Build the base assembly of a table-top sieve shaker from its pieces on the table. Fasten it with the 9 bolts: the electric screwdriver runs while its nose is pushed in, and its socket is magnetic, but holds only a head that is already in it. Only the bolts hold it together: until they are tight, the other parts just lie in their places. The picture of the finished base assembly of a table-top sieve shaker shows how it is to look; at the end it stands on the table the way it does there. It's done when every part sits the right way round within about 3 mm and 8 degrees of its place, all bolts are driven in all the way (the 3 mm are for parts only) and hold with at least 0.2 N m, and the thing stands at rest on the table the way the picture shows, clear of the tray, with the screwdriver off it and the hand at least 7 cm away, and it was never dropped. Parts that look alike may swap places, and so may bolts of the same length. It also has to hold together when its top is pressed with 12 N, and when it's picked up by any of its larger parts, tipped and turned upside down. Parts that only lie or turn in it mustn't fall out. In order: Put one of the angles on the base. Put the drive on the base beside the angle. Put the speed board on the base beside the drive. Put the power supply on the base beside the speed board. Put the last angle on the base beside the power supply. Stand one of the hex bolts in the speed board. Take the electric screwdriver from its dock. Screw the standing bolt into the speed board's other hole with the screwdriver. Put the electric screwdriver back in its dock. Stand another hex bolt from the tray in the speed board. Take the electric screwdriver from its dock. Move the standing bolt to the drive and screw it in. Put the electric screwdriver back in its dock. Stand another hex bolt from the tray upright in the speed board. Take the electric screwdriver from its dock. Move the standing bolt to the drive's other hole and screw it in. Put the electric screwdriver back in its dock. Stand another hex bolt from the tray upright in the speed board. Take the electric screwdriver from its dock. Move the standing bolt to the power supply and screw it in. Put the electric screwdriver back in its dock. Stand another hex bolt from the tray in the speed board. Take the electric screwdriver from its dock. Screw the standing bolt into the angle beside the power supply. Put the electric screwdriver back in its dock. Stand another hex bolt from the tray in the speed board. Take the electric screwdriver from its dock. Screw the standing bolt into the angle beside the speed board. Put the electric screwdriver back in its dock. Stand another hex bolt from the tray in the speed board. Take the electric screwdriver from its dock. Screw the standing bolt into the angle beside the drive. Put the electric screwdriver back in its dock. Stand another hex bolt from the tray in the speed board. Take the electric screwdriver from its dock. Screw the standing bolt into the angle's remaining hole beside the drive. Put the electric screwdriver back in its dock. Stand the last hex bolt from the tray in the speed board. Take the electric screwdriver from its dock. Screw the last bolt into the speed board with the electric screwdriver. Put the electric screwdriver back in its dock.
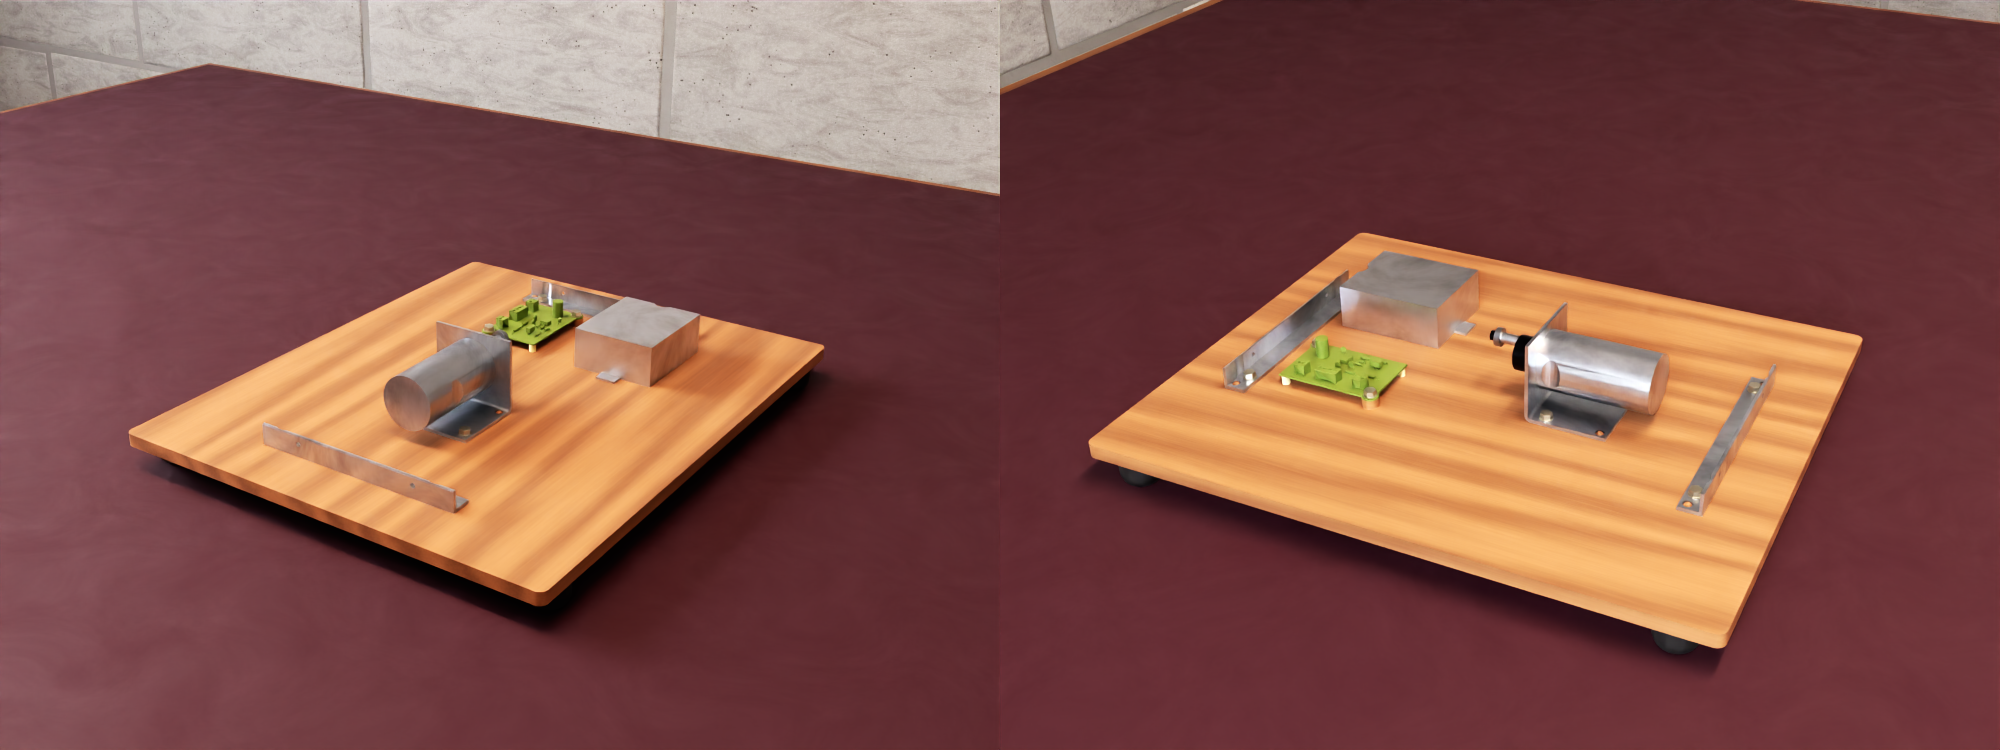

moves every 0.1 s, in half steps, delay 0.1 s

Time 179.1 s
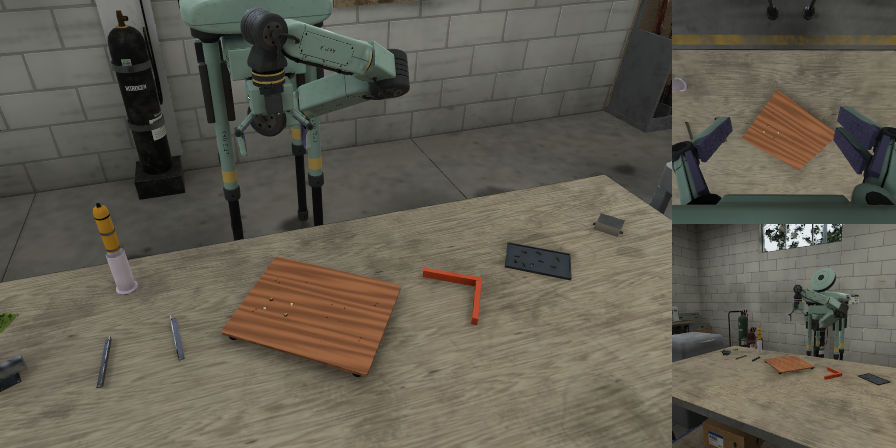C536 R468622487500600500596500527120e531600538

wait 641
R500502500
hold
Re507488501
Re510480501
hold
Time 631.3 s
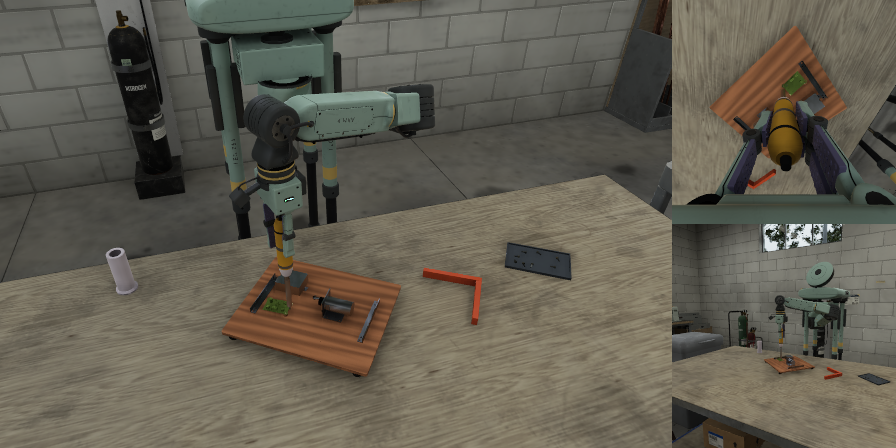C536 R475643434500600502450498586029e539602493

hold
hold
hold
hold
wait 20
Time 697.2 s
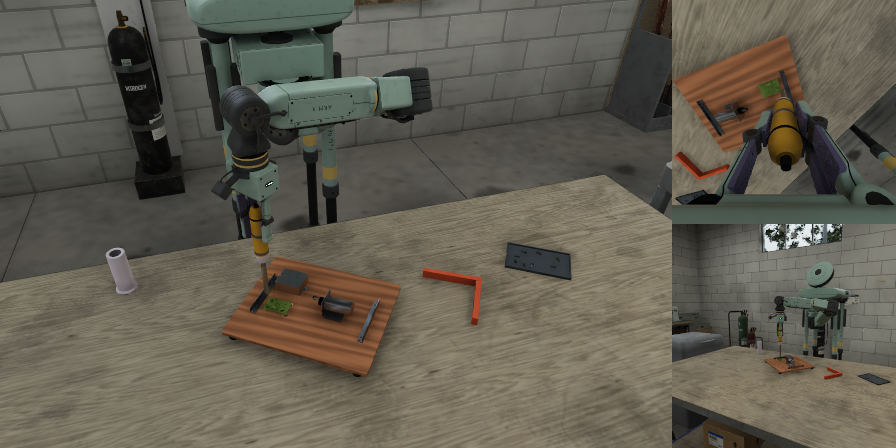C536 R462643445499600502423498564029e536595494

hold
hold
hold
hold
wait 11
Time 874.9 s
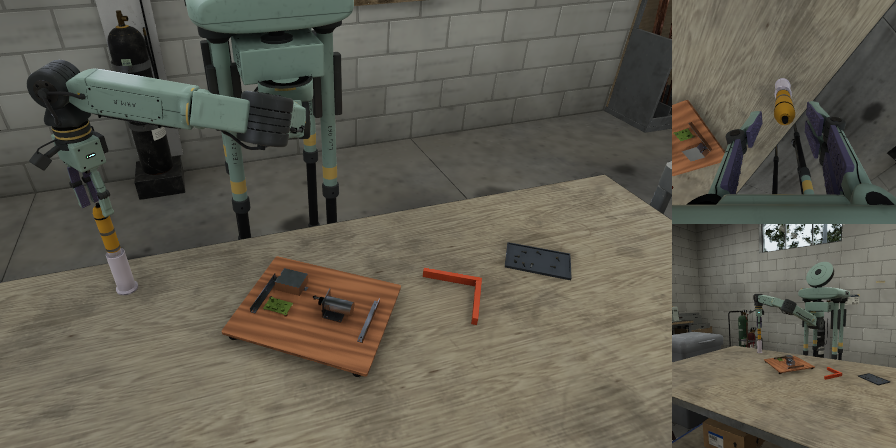C536 R379633461499600502423498564056e468591462

R555472508500492500460e547492506
R577492509500490500460
R590508509502488499460
R601516512501486497467
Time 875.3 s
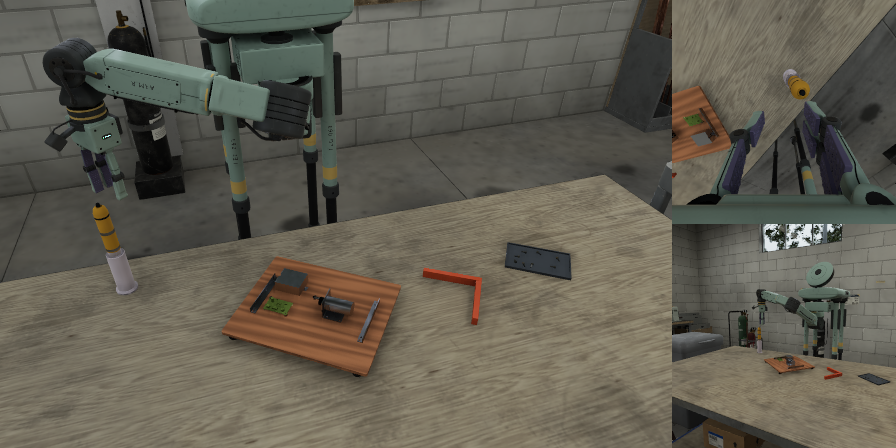C536 R392629462498600501419498558041e483590463

R602518513501486497500
R601520516502486499500
R603520515502486499500e600524531
R604522517502486499500
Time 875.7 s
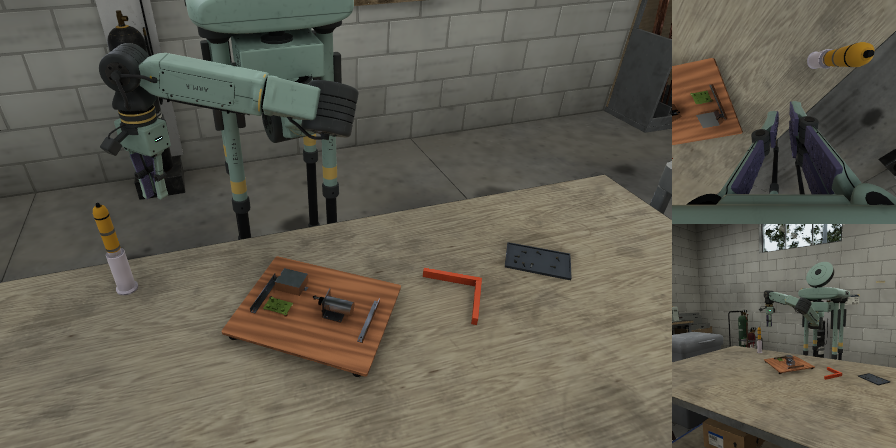C536 R417633465498600501412498548012e505593469

R604526517502486499500
R603524515501486497500
R600520514501486497500
R602518513502486499500e589512580
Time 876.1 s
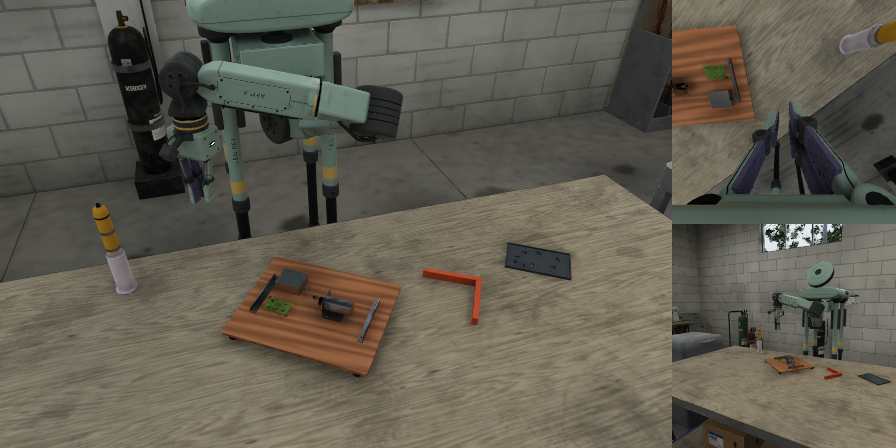C536 R439638468499600501408499539012e527599480

R602520513502486499500e584508591
R599520513499486498500e575510596
R602520513499486498500e571506609
R602520513502488499500
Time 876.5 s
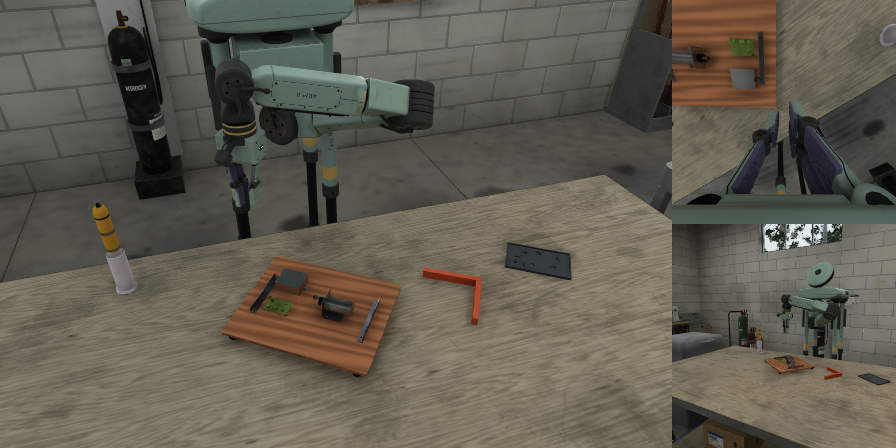C536 R459641471498600500405498530012e545602502

R601520512502486499500e550506612
R600518510501486497500e540498615
R600514510501486497500e528492618
R598518511500486500500e521504610
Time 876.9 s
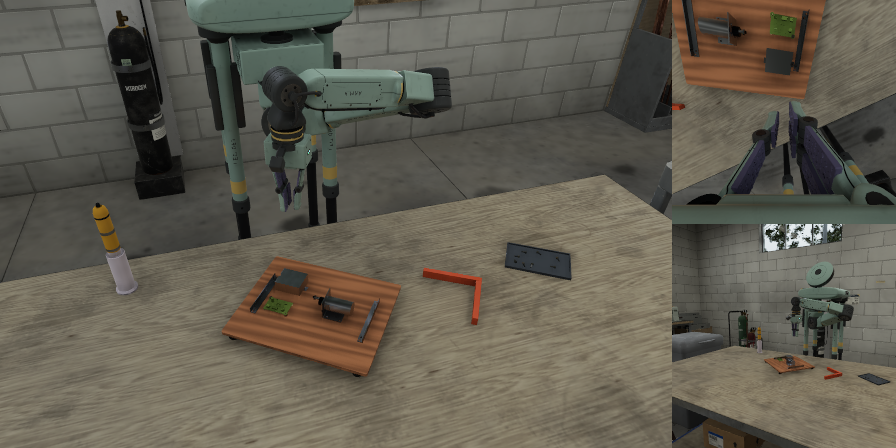C536 R481645473499600501402499520012e554603527

R599522513499486498500
R603524515499486498500e507508602
R605524514501486497500e498502598
R605522514501486497500
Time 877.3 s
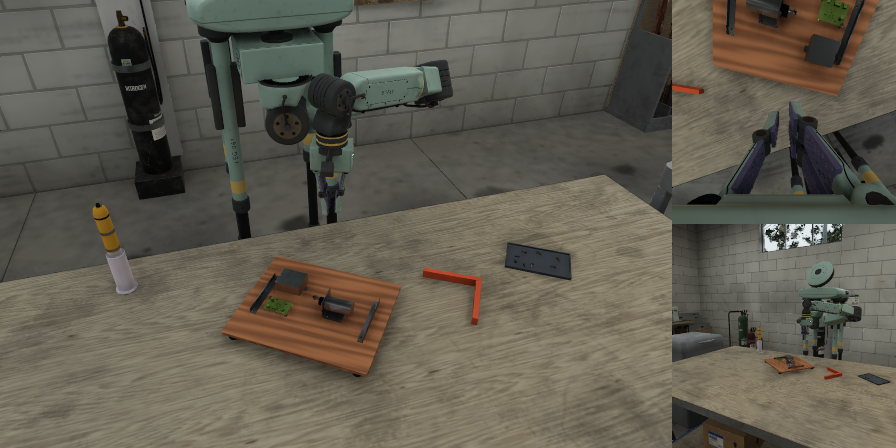C536 R503650476499600500400498509012e557606549

R600520514500488500500e495516572
R602516513499486498500e485490571
R603514515499486498500
R601516516501486497500
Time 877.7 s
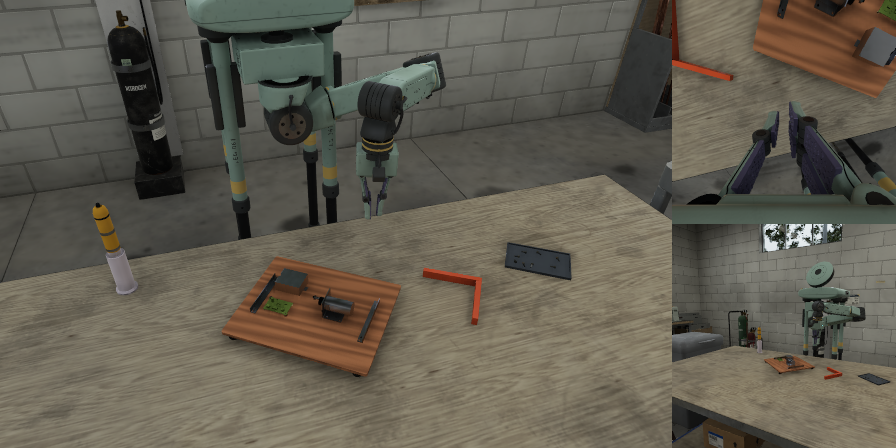C536 R526654478499600500400499499012e555608564

R600518514501486497500
R599520513499486498500
R596522512499486498500
R599522513499486498500
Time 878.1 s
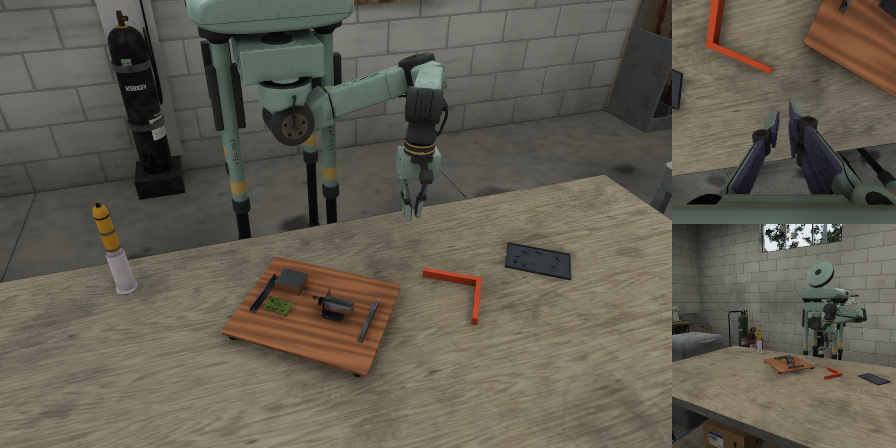C536 R548658481498600500401498488012e554612571

R602520513501486497500
R600518514501486497500
R598518515499486498500
R597518516499488498500
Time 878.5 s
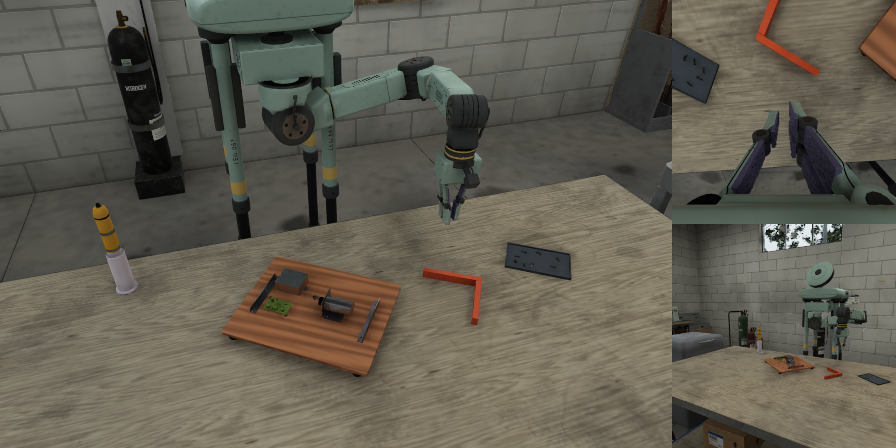C536 R570663485499600500403499478012e554615572

R600520514501486497500
R603520511501486497500
R605520512499486498500
R603518511499486498500
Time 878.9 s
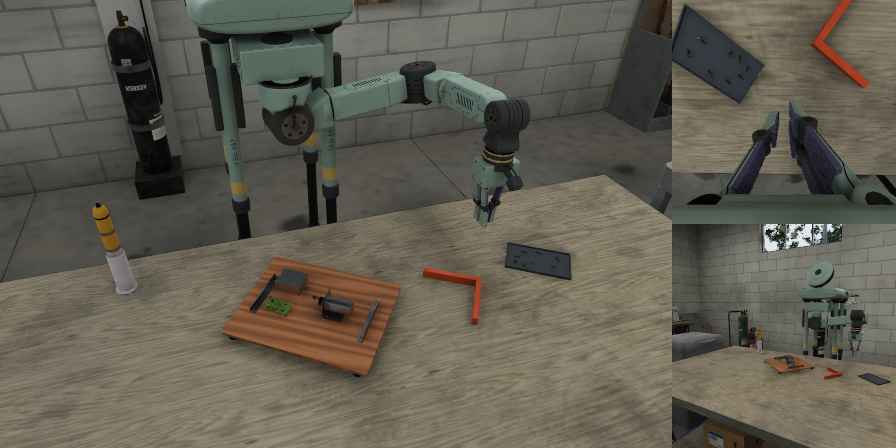C536 R592667488499600500405499468012e555617568

R599520508501486497500
R589532503500488496500
R573546500498490497500
R557552500499494498500
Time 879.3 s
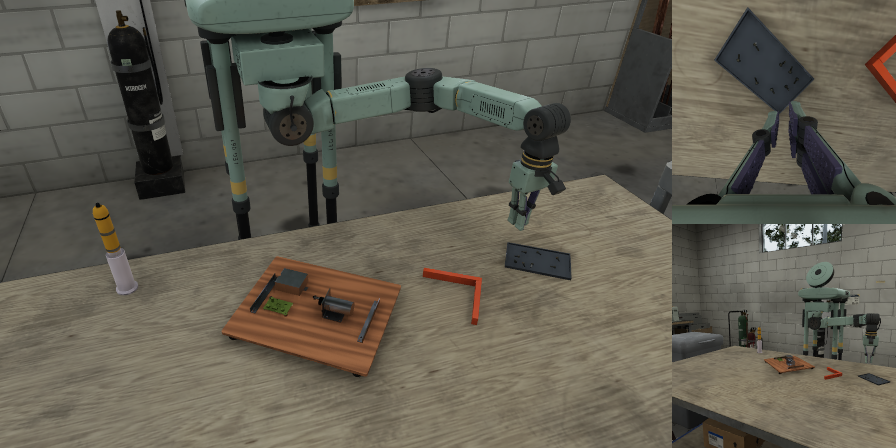C536 R614675490499600500409499458012e558621560

R541554500501496497500
R524544498
R511534499
R503516498
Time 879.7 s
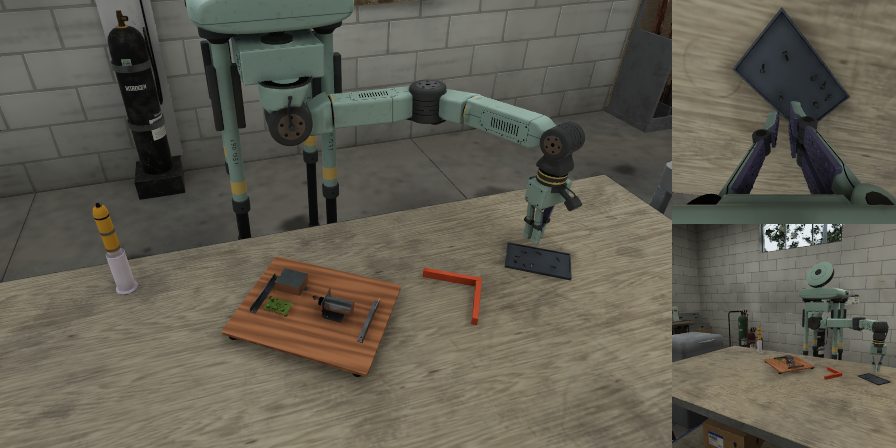C536 R620684490500600500410500456012e559625556

R501506497
hold
R499500498
hold
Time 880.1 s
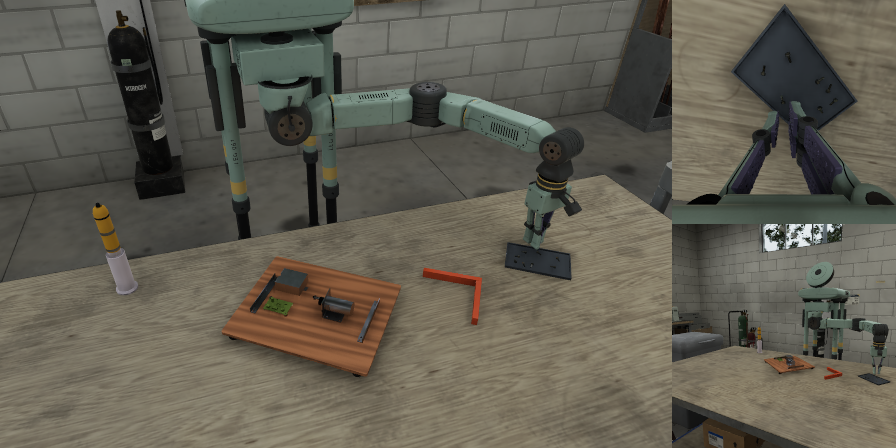C536 R621685490500600500410500456012e559626556

hold
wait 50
R501502497
R507506489500498500500
R512510481
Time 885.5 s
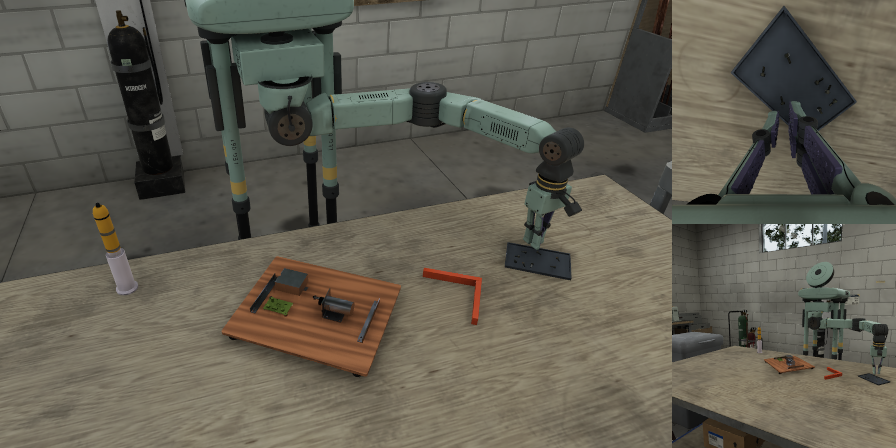C536 R622686488500600500411500455012e559626555

R511512480500496500500
R508512482
R506512490
R502514496
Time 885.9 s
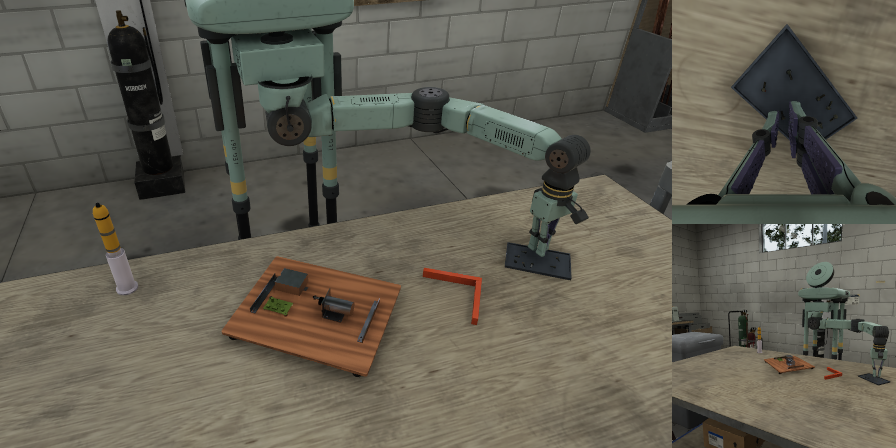C536 R623688485500600500411500454012e559627550

R500512500
R500508500
R500506500
hold
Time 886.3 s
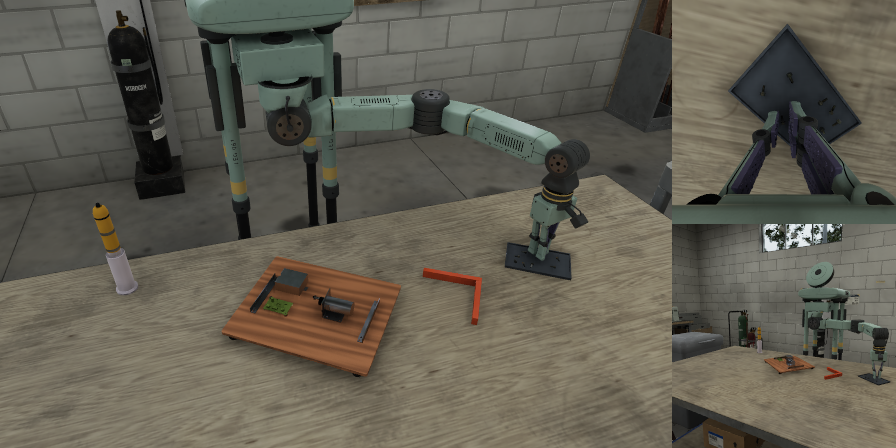C536 R623691485500600500411500454012e559628549

R500502500
R500502500500500500495
hold
hold
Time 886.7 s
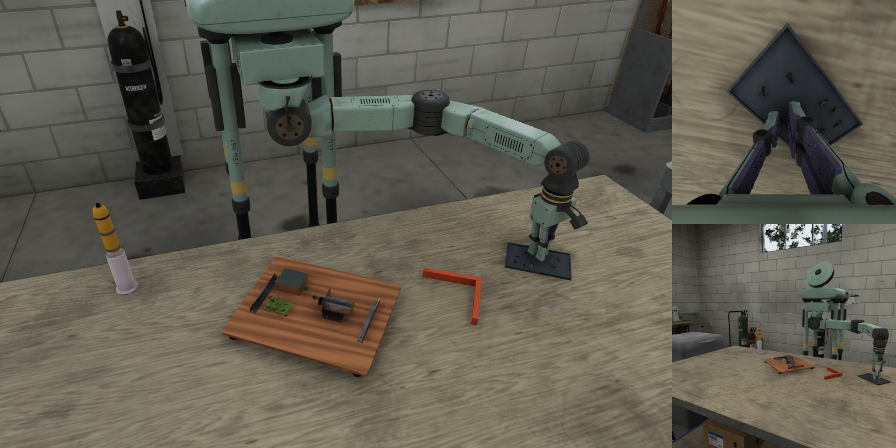C536 R623691485500600500411500454007e559629549

hold
hold
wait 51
R498496501
R497488499
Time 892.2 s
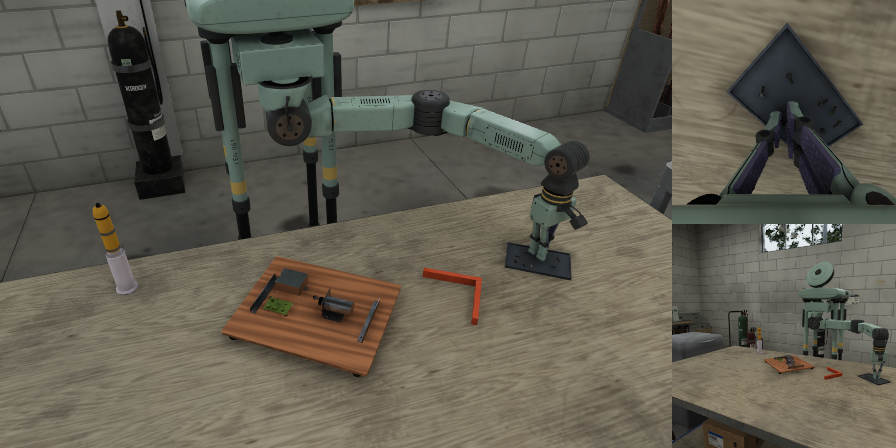C536 R623690485500600500411500454006e559628550

R496476498500498500500
R492468493
R479458484500496500500
R466456473500494500500
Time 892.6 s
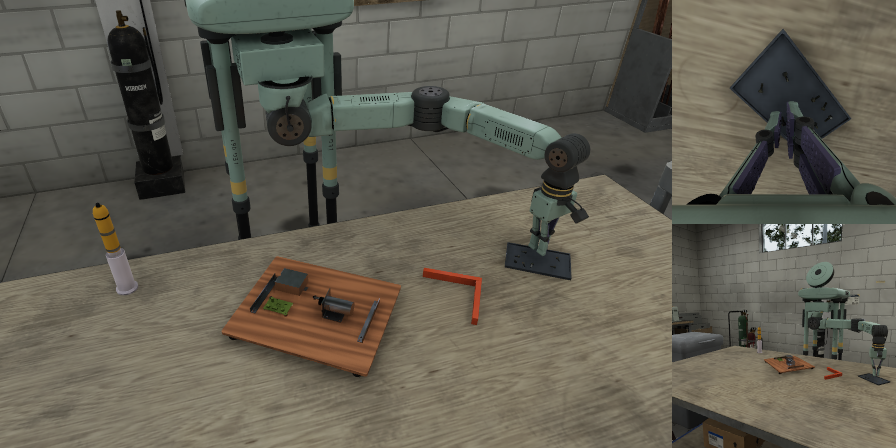C536 R621684484500600500412500452006e559625550

R450464460500494500500
R435476450500494500500
R422490439501492502500
R417498434501492502500
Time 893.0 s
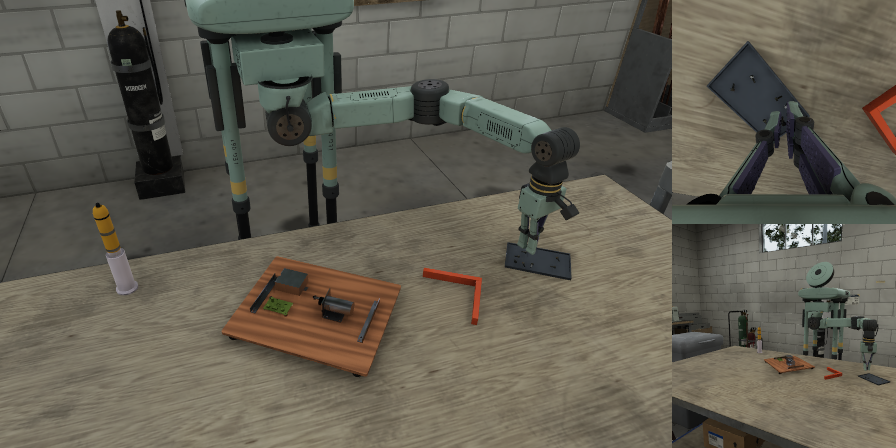C536 R607678473501600500415501448006e559622550

R417504434498492501500
R419506438498490501500e502508478
R422504436501492502500
R424500435501492502500
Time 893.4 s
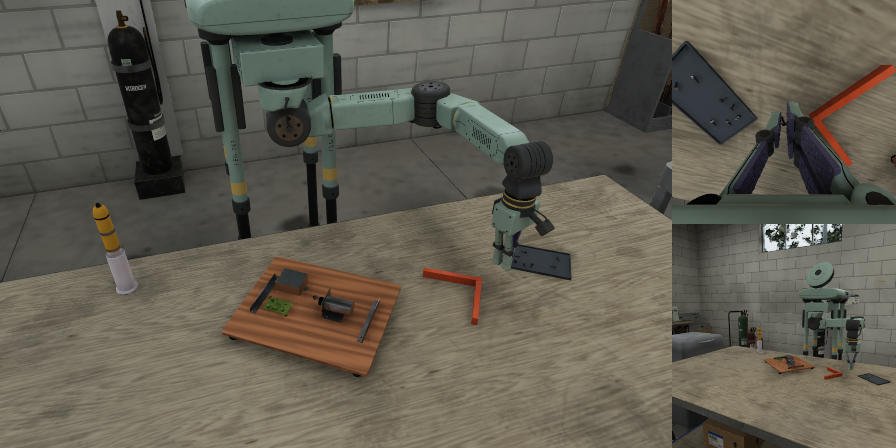C536 R587679458501600501419501442006e559622545

R421498437498492501500
R417500439498492501500
R418502436498492501500
R421502437500492500500
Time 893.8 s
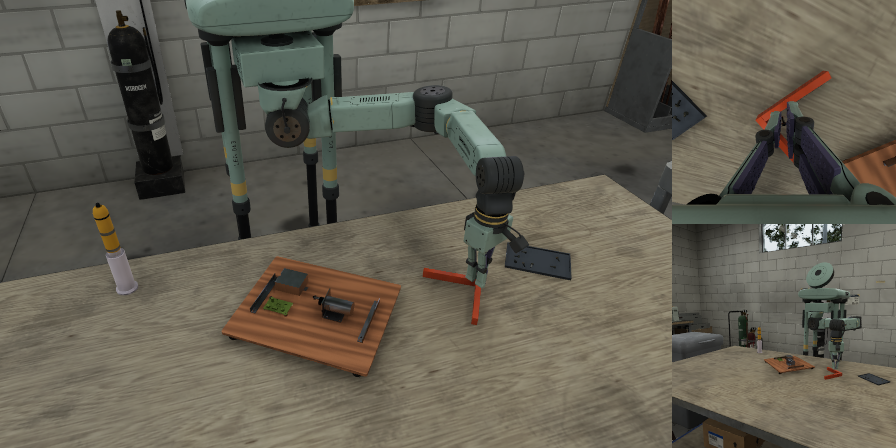C536 R571679446500600500422500437006e559621536

R419498438501492502500
R418496436501492502500e492502440
R419494433498492501500
R422496432498492501500
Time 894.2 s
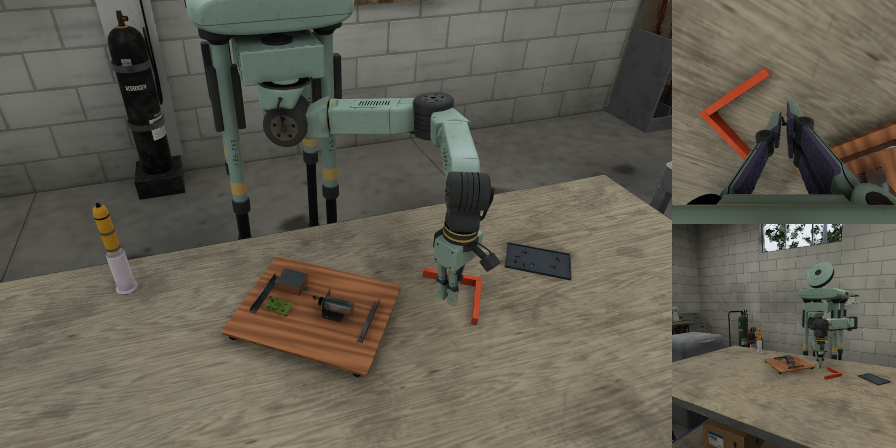C536 R553678432500600500426500433006e557621522

R421498434500492500500
R422500439500492500500
R423500438498492501500
R422498436498492501500
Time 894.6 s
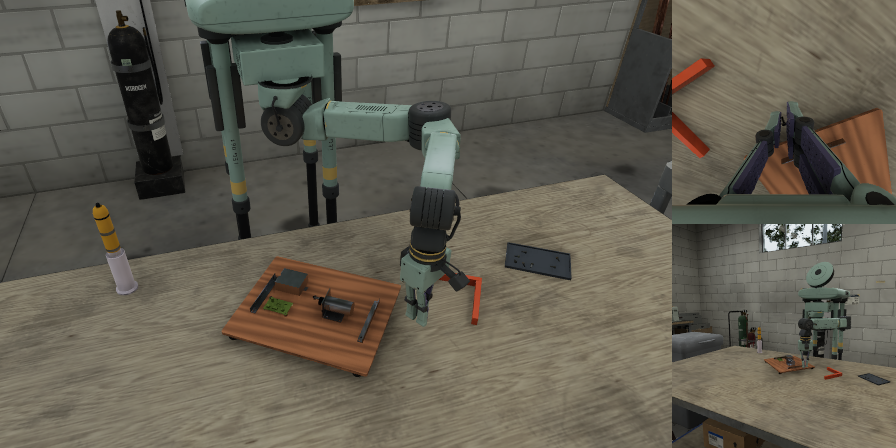C536 R534678417500600500431500428006e551620507

R418500436500492500500
R418502441500492500500
R419506442497494499500
R426510446497494499500
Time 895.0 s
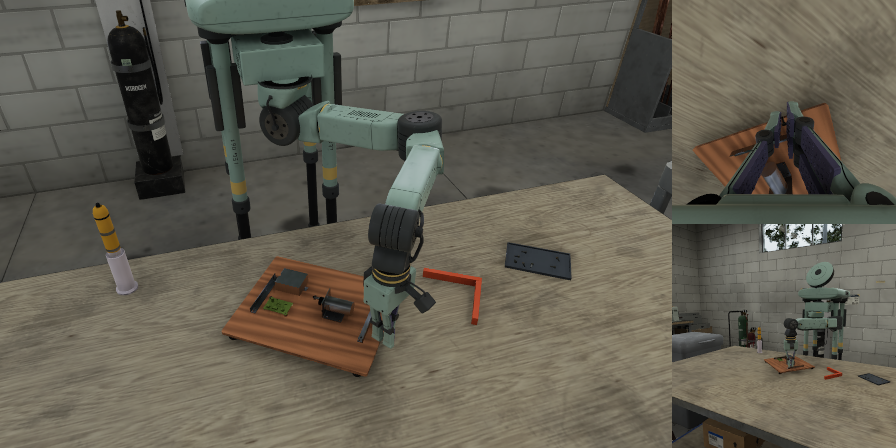C536 R518679405500600500435500424006e543620492

R442512455500494500500
R459514464
R476514477
R487512489
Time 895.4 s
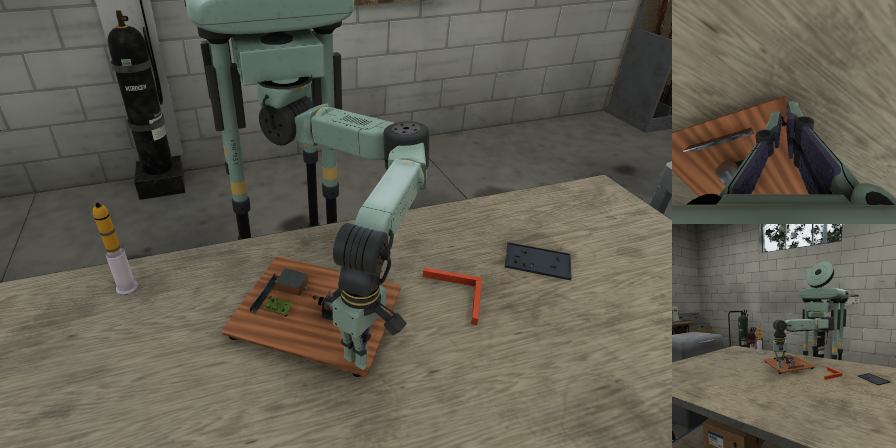C536 R508682398500600501437501423006e536621483

R498506497
hold
hold
hold
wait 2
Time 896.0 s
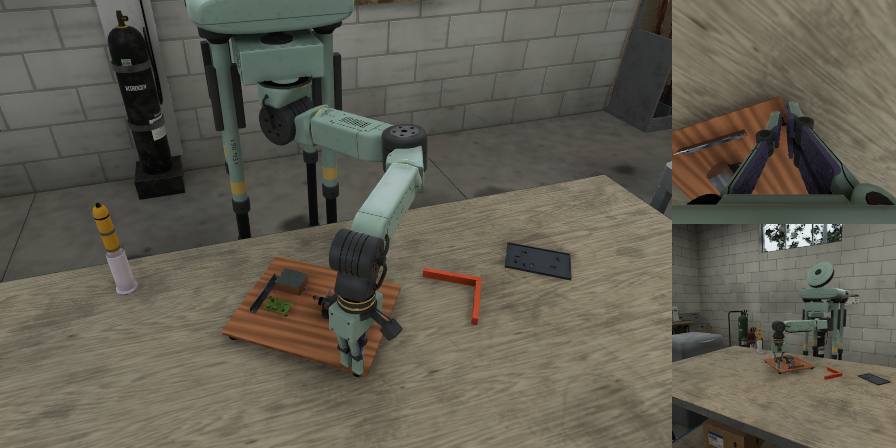C536 R508682397500600500437500423006e536622483

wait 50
R500504500500498500500
R501510502500496500500
R501514502
R500512500
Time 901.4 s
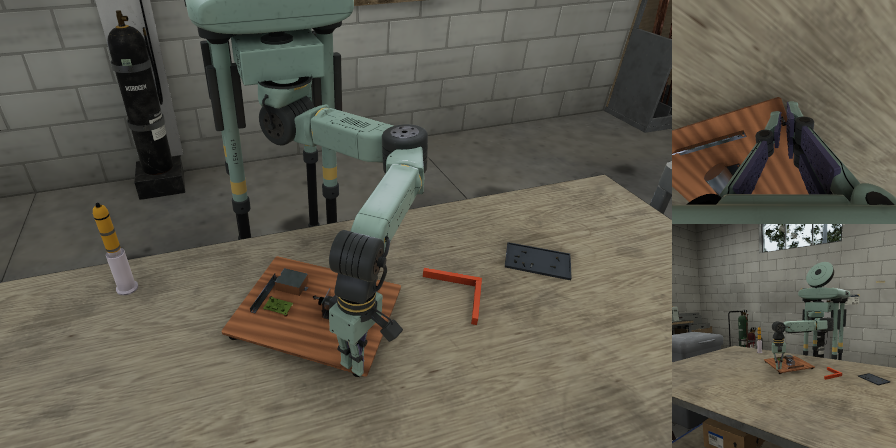C536 R508684397500600500438500422006e536623483

R500510500
R500508500
R500506500
R500504500
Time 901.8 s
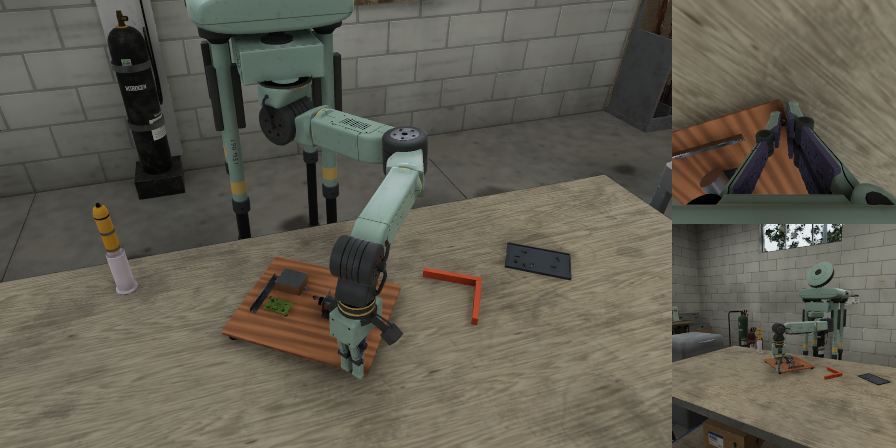C536 R508686397500600500438500422006e536623483

R499504498
R499502498500500500507
hold
R500502500
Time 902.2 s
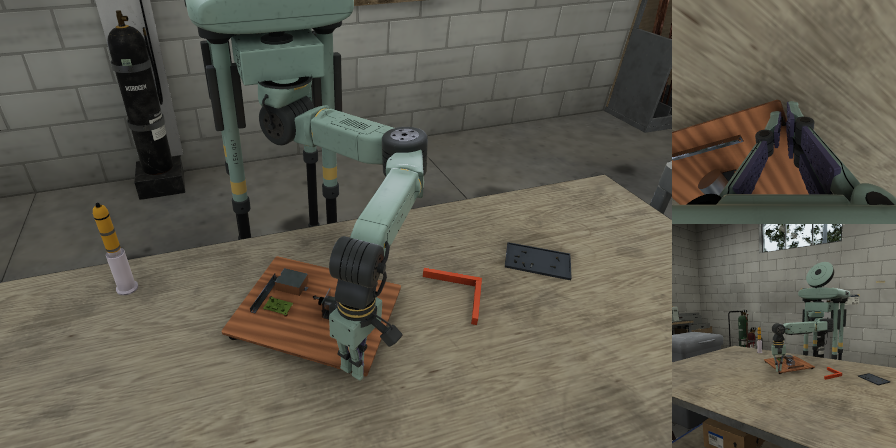C536 R508686397500600500438500422013e536624483

hold
hold
R500500500500492500500
R501498502500482500500
R501498502500474500500e504506502
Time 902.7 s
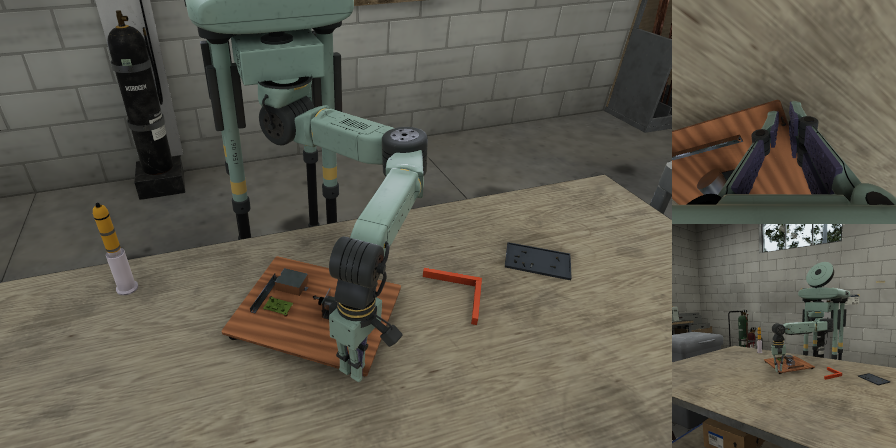C536 R508686397500600500441500419014e536624483

R501498502500472500500
R501500502500472500500
R504502502500472500500
R503498501498480497500
